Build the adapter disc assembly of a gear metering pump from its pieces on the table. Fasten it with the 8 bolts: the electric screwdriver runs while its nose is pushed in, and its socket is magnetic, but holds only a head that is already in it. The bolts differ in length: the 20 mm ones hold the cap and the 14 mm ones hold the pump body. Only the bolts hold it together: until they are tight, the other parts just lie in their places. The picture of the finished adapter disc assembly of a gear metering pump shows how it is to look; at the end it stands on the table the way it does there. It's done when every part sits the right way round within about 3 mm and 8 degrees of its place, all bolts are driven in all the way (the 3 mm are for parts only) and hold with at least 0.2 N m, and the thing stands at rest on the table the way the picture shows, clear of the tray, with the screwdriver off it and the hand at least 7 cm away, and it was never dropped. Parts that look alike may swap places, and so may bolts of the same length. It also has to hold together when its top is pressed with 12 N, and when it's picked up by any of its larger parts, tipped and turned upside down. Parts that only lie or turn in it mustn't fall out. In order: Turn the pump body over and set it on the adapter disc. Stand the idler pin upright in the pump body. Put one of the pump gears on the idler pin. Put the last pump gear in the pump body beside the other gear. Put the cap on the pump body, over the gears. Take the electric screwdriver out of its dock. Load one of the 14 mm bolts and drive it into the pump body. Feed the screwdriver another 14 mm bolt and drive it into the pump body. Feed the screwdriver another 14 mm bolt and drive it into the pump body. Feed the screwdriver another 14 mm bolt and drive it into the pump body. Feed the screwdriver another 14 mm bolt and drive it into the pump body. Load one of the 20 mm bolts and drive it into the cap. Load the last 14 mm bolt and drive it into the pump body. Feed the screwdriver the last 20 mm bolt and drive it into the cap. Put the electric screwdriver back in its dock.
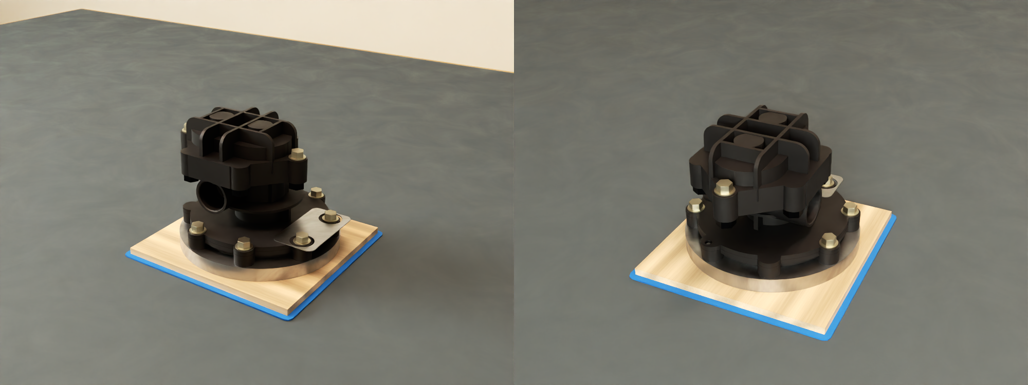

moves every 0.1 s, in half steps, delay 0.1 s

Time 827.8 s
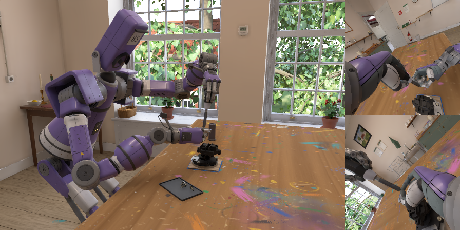C513 R536579526559510580581499441000t518539606i519554607m506545562r490543556e425604472 L540549532491596475484523596021t516470623i524433625m506435624r490457556e517549623

hold
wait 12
Rt500505497i501496498
Rt500502499i500498499
Rt500499500i500501500
hold
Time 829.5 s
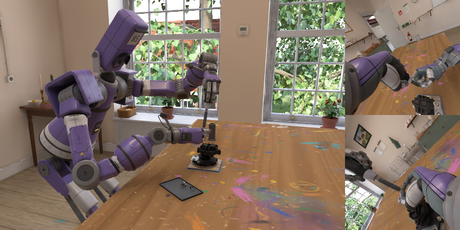C513 R536579526559510580581499441000t518539606i519554607m506545562r490543556e425604472 L540549532490596475484523596021t516470623i524433625m506435624r490457556e517549623

R500502500t500498500i500502500
Rt500497500i500502500
hold
Rt500499500
R498500499
R494512492i500501500m500499504r500499503 L501492498502498501500
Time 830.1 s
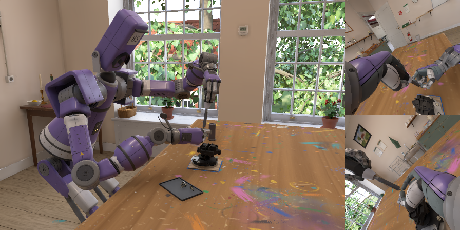C513 R536580526559510580581499441000t518536606i519557607m506545562r490543556e425604472 L540549532490596475484524596021t516470623i524433625m506435624r490457556e517549623

R487524481498500499500m500499505r500498505 L502484494506496500500
R485530470489498501500m500500506r500498506 L500484481515490499500
R487528462476498503500i499501500m500500506r500499505 L498492468524484497500
R490520459468496502500m500500506r500499505 L496496461528480497500
R490518461465494503500 L499498460528478497500
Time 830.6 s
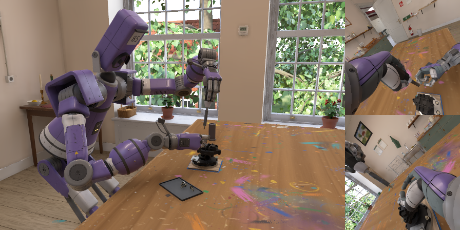C513 R533586520558518580581495442000t518536606i519558607m506544569r490541562e420601466 L540546529492599485477513597021t516470623i524433625m506435624r490457556e518543617

R490518461465494503500t500499500 L499496460529480495500
R490518459463494503500m500500502r500500501e495436446 L498496461528480492500
R490518455463492505500 L499498460528478492500
R490518455463490505500 L499500460528478490500
R490516459467490506500 L497506459527480490500
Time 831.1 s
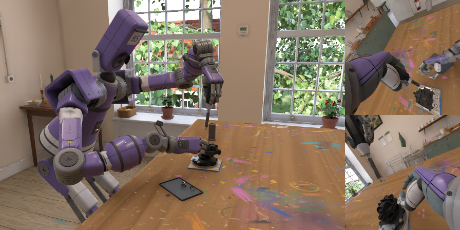C513 R530592509553545572585479451000t518536606i518558608m507544574r490540566e418585452 L540546519497599511458489590021t516470623i524433625m506435624r490457556e518531599

R492514461467488506500 L498514461525482489500
R492516461466488508500 L499544470520486492500
R492516460464488507500 L499576479515490492500e497520476
R491518463466486508500 L501596484510492495500
R491518463466484508500 L501600485508494494500
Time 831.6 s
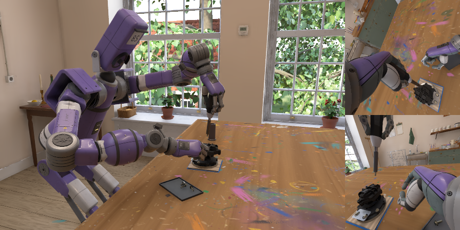C513 R527598497542569558590471469000t518536606i518558608m507544574r490540566e418569443 L540556511502595532444475579021t516470623i524433625m506435624r490457556e515528585

R491520463467484510500 L500596487508494496500
R493518464469484511500 L499578489506496496500
R493518464469484511500 L499560496505498497500
R492520461467484510500 L499544504503498499500e503516503
R492518461469482511500 L500522506
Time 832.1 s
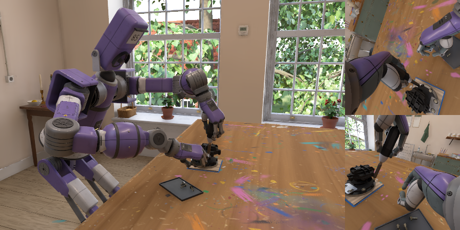C513 R525604486528588539596473491000t518536606i518558608m507544574r490540566e419557440 L540580508504592538439472574021t516470623i524433625m506435624r490457556e515539581

R492518461470482513500
R492518460470480515500
R492522461472480516500
R493520464474482515500
R494518467474482515500
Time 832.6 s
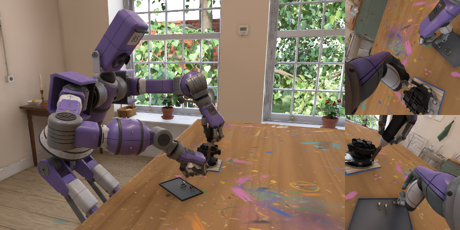C513 R522610475512598517598486514001t518536606i518558608m507544574r490540566e423553440 L540583509504592539439472574021t516470623i524433625m506435624r490457556e515540582

R494514473479486512500
R496512480484488510500
R499506489492494506500
hold
R500500500498500499500
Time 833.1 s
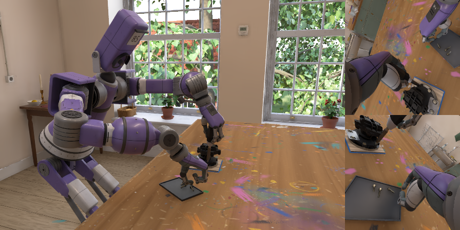C513 R520614468501600501596499527001t518536606i518558608m507544574r490540566e426552440 L540583509504592539439472574021t516470623i524433625m506435624r490457556e515540582

hold
hold
hold
hold
hold
hold
hold
hold
Lt505464483
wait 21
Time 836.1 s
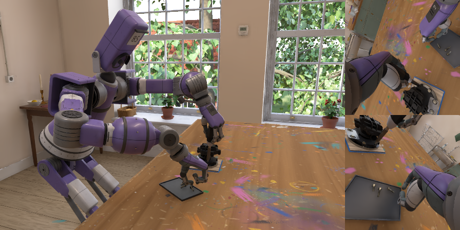C513 R520614468501600500596499527000t518536606i518558608m507544574r490540566e426552441 L540583509504592539439472574021t516470623i524433625m506435624r490457556e515540582

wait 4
Li496523491
hold
hold
Lt504462481
Lm500514494
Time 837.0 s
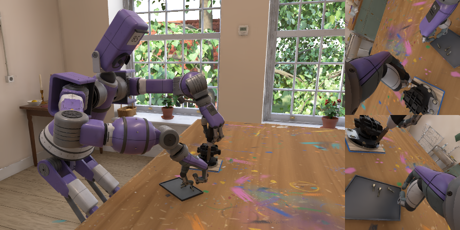C513 R520614468501600500596499527000t518536606i518558608m507544574r490540566e426552441 L540583509504592539439472574021t517470623i521433625m505436624r490457556e515540582

Lt503461480m500515493
hold
hold
hold
hold
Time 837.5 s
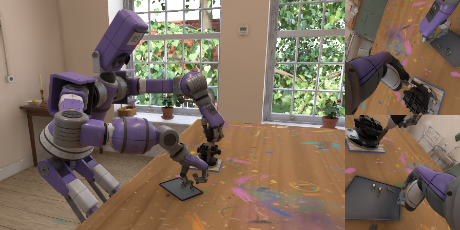C513 R520614468501600500596499527000t518536606i518558608m507544574r490540566e426552441 L540583509504592539439472574021t516470623i521432625m505436624r490457556e516540582

Lt503461480
hold
hold
Lt503461480
hold
Lt503461480
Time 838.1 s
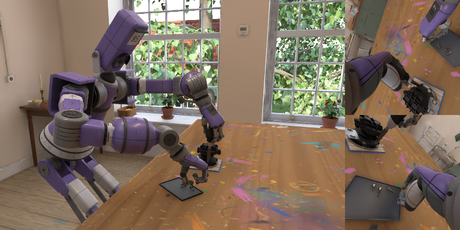C513 R520614468501600500596499527000t518536606i518558608m507544574r490540566e426552441 L540583509504592539439472574021t516470623i521433625m505436624r490457556e516540582

hold
Lt503461480
hold
hold
hold
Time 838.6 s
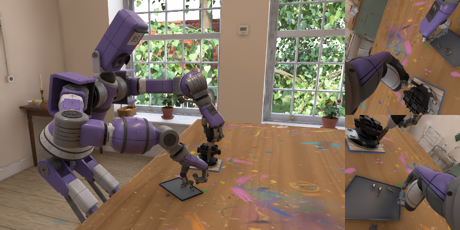C513 R520614468501600500596499527000t518536606i518558608m507544574r490540566e426552441 L540583509504592539439472574021t514470623i521433625m505435624r490457556e515540582

hold
hold
hold
hold
hold
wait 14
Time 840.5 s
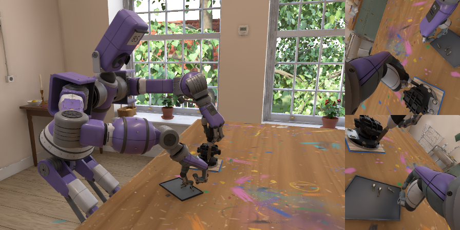C513 R520614468501600500596499527000t518536606i518558608m507544574r490540566e426552441 L540583509504592539439472574021t514470623i521433625m505435624r490457556e515540582

hold
hold
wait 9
R498504506 L502500501
R497514516500502500500 L502506501
R494522523500504500500 L501510503501498503500
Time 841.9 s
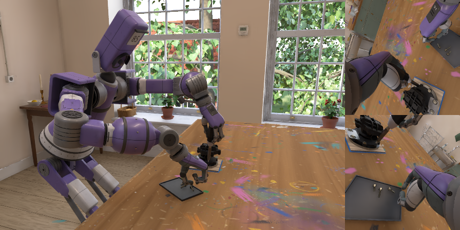C513 R520614468501600500596499527000t518536606i518558608m507544574r490540566e426552441 L540583509504592538439472574021t514470623i521433625m505435624r490457556e516540582

R494524525500506500500e506502502 L499510502
R495522522 L500508500500500500500
R498516512 L500506500t504461481
R499514504 L500506500i499523491
R502514501
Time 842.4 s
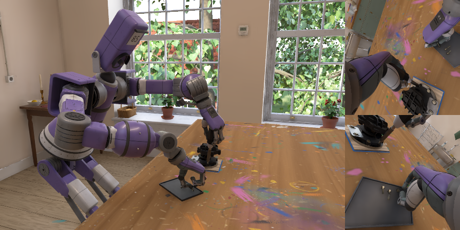C513 R519620473501600500597499524000t518536606i518558608m507544574r490540566e427554441 L540585509503592539439471573021t514470623i521433625m505436624r490457556e516541582

R500512500 L501506498
R496506499 L499504496t504462481
R492502498 L499502496
R490500499 L501502496498500499500
R489500501 L501498504490500499500
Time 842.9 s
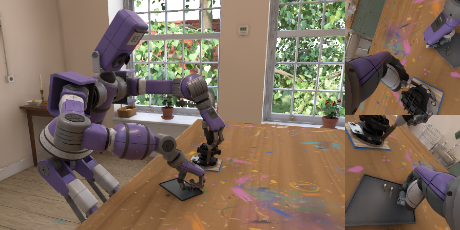C513 R518622473501600500597499524001t518536606i518558608m507544574r490540566e427555441 L540586508503592539439470573021t512470623i522434625m505435624r490457556e515542581

R491502501 L499494523478500497500t506462481i498521492
R491502501 L500492540468500496500
R489500501 L498492550463500496500t508462481
R491500501 L497496547465500497500m500515493
R499502502 L498500544469498498500
